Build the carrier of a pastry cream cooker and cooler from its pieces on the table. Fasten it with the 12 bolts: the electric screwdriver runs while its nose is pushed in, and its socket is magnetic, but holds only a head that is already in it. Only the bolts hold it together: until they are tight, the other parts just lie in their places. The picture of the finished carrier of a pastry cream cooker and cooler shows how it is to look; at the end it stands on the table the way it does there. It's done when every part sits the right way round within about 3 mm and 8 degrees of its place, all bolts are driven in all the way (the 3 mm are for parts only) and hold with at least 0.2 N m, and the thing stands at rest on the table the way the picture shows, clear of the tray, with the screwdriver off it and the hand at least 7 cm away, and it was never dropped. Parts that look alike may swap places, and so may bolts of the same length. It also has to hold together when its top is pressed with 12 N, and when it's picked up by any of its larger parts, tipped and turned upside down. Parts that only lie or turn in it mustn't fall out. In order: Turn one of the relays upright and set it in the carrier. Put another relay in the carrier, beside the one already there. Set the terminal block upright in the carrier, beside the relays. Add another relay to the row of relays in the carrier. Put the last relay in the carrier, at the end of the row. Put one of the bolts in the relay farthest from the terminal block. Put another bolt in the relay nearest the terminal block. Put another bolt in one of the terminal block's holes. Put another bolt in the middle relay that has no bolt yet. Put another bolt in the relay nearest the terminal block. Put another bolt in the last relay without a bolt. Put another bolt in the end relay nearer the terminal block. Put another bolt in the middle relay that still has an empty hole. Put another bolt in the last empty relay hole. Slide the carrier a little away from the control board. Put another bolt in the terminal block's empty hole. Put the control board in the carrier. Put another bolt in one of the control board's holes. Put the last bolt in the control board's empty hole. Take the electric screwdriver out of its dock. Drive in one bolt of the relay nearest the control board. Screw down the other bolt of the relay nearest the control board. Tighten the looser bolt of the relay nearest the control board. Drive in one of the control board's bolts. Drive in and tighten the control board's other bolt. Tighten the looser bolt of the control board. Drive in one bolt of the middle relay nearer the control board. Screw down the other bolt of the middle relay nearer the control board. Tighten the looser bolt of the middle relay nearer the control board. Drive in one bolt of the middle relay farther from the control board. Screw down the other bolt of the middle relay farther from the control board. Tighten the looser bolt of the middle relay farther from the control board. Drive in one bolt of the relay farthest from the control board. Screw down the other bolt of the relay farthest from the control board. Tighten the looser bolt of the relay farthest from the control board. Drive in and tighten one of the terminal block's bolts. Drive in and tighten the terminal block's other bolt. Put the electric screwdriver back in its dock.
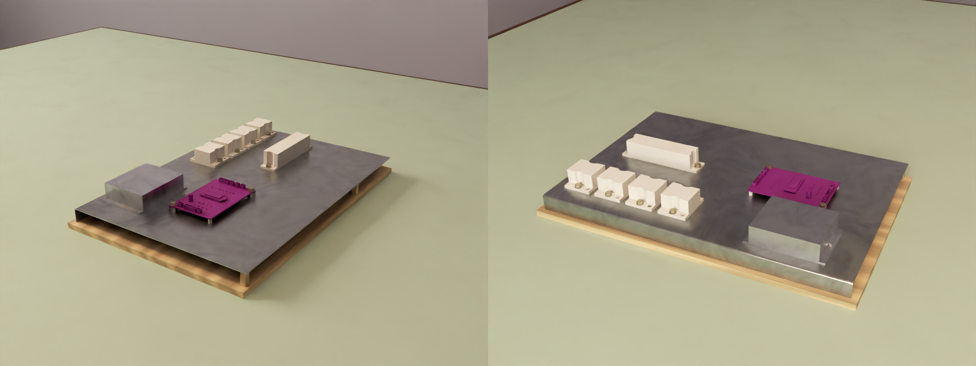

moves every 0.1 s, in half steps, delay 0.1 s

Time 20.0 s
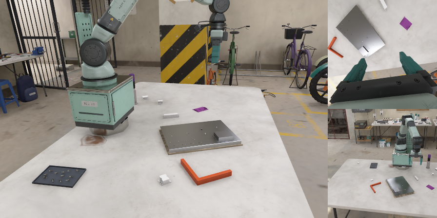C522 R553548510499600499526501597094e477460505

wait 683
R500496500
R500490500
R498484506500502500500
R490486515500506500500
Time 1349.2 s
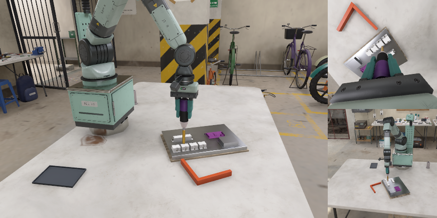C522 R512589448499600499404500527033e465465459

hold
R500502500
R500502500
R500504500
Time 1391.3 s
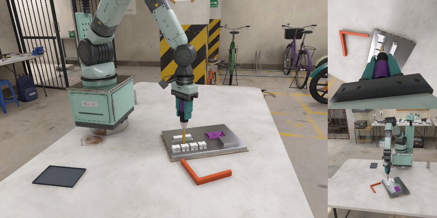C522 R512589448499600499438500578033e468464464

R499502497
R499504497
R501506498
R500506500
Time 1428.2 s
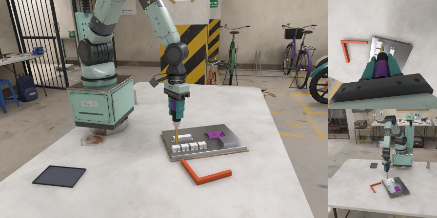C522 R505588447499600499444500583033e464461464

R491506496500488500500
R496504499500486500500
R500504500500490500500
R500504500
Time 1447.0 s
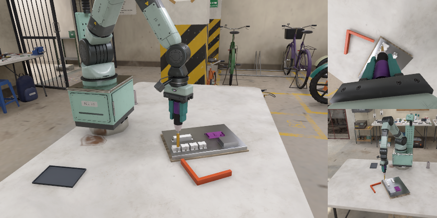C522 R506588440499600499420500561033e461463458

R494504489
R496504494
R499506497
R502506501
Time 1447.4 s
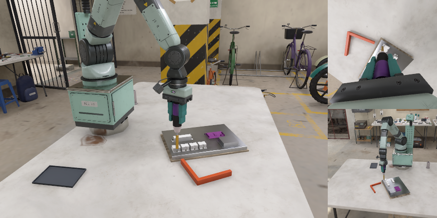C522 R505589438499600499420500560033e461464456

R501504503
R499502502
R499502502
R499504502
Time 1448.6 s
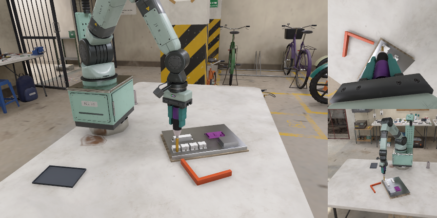C522 R505592438499600499420499560033e463466455

R500506500
R500508500
hold
hold
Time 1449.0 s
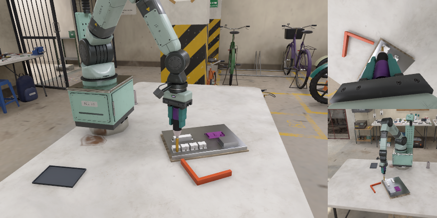C522 R505593438499600500420499560033e463466455

R500506500
R500508500
hold
R500508500
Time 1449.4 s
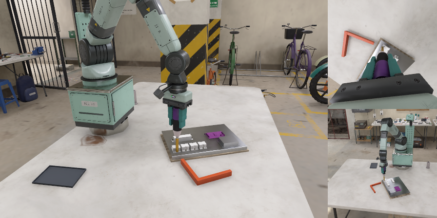C522 R505593438499600500420499560033e463466455

hold
R500510500
hold
hold
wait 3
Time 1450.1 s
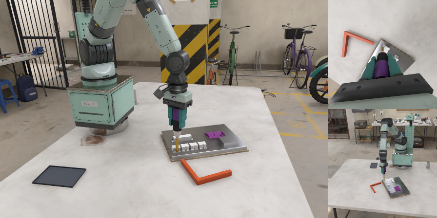C522 R505593438499600500420499560033e464467455

hold
hold
hold
hold
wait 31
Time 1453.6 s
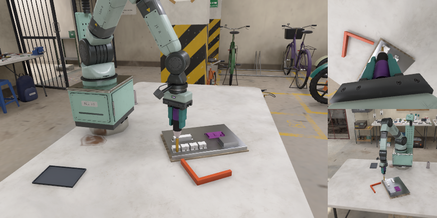C522 R505593438499600500420499560033e464467455

hold
hold
hold
hold
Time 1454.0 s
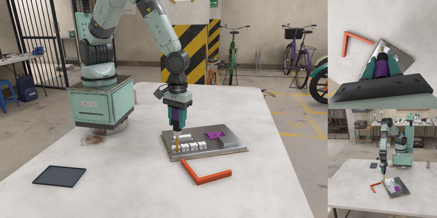C522 R505593438499600500420499560033e464467455

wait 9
R500506500
R500500500
R500492500
R500482500
R500476500
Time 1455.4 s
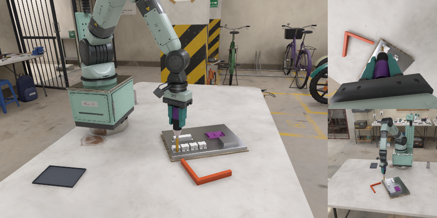C522 R505592438499600500420499561033e463466455

R500474500
R499482504
R498490510
R499496519500502500500
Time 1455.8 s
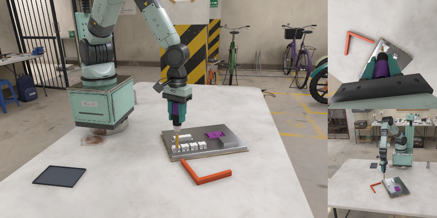C522 R505588439499600499420500560033e461463457

R497498529500504500500
R496498542500508500500
R495498556500510500500
R494498560500510500500
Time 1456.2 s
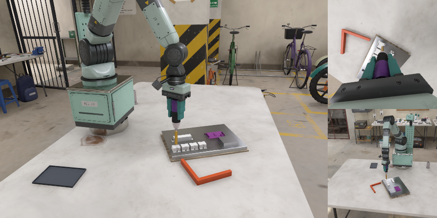C522 R504588446499600499423500564033e461462460

R495498556500508500500
R495498550500508500500
R495498539500506500500
R496498526502504501500
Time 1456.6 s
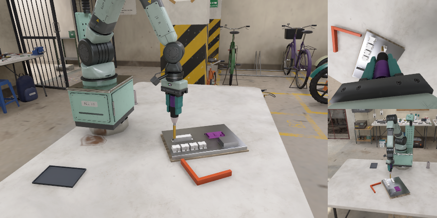C522 R503588458499600499427500569033e463459468

R500498517
R499498508
hold
R500498500
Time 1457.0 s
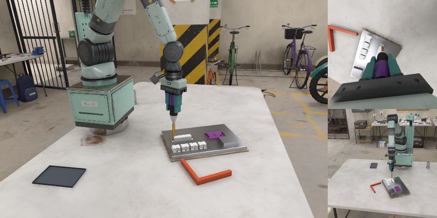C522 R503588461499600500428499569033e464458470

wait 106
R498498499500504500500
R494500493500512500500
R489502489500520500500
R492504493500524500500
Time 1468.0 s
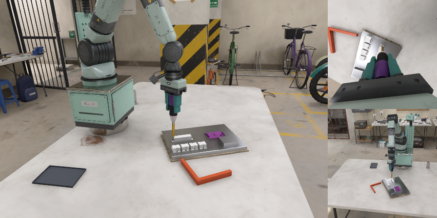C522 R502588460499600500431499572033e463458470

R497504497500524500500
R500504500
R500504500
R502506501
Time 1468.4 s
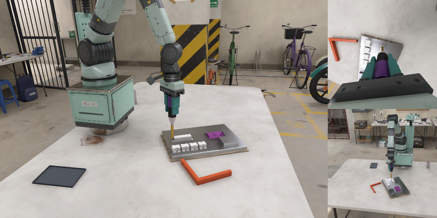C522 R501589459499600500442499582033e465459470

R504506500
R503506499
R500504500
R500502500
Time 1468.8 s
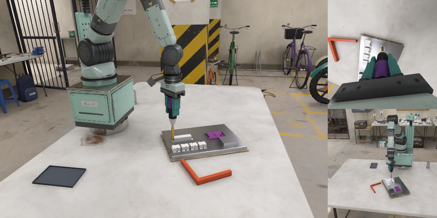C522 R502590459499600500442499582033e466459470

R500502500
hold
R500504500
hold
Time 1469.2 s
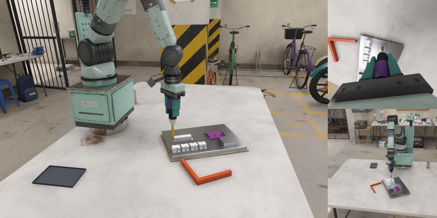C522 R502591459499600500442499581033e466460469

R499504502
hold
hold
hold
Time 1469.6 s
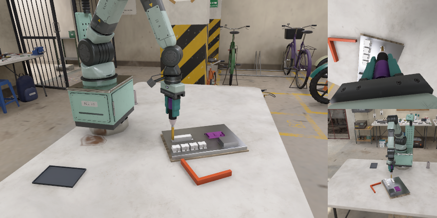C522 R502591459499600500442499582033e466460470

hold
hold
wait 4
R499502502
R499502504
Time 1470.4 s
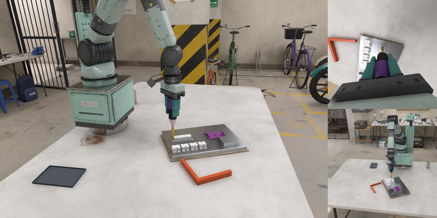C522 R502591459499600500442499582033e466460470

R500502504
R500502504
R500500504500500500500
hold
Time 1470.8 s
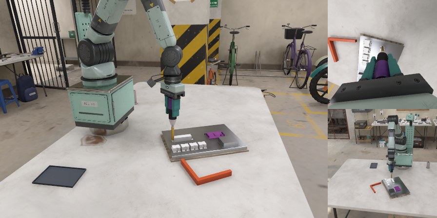C522 R502591460499600499442500582033e467460470

hold
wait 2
R500500500
R501500498
R500500496
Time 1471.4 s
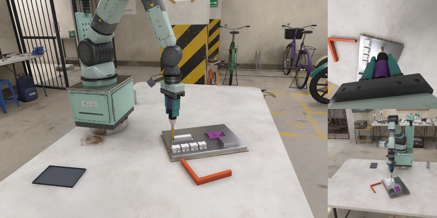C522 R501591460499600499442500582033e467460471

hold
hold
hold
hold
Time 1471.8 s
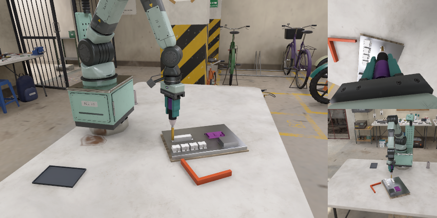C522 R501591460499600500442500582033e466460470

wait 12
R500502500
R500504500
R500506500
R500506500
R500506500
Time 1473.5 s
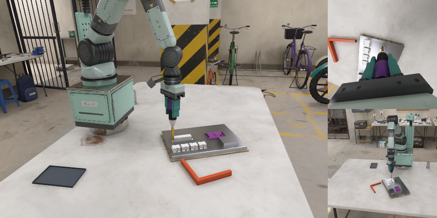C522 R501592460499600500442499582033e467460470

R500508500
hold
R500506500
R500506500
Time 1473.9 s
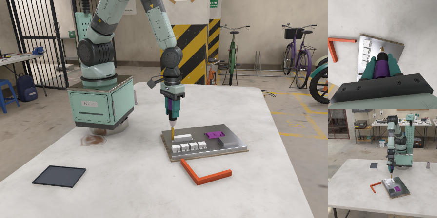C522 R502592460499600500442499582033e467460469

hold
R500508500
hold
hold
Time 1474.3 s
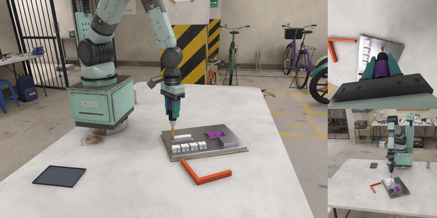C522 R502593460499600500442499582033e467461469

hold
hold
hold
hold
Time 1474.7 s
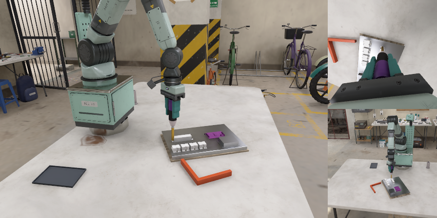C522 R502593460499600500442499582033e467461469

hold
hold
hold
hold
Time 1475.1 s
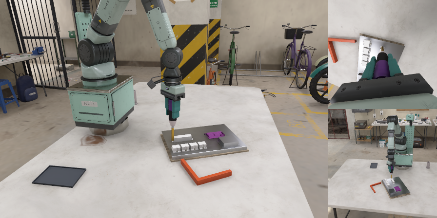C522 R502593460499600500442499582033e468461469

hold
hold
hold
hold
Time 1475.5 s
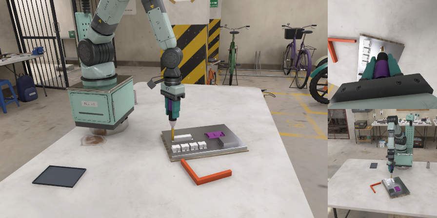C522 R502593460499600500442499582033e468461469

Re501504492
hold
hold
hold
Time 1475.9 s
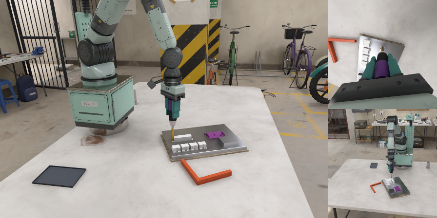C522 R502593460499600500442499582033e467461468

hold
hold
hold
hold
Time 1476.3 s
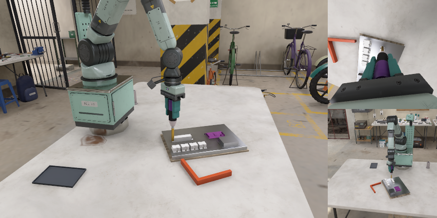C522 R502593460499600500442499582033e467461468

hold
hold
hold
hold
